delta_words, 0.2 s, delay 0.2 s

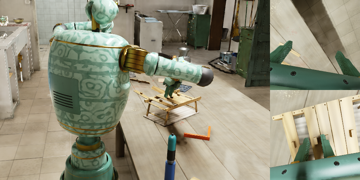R 210 605 1615, -21 95 23, 75 0 66, 29. L -176 450 1905, 0 100 0, -83 0 56, 110. Base. Camera 1507, 1 34 94, 100 -2 0

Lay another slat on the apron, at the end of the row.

R left 22 up 35 away 26 tipaway 0 open 15 L right 0 B500500500
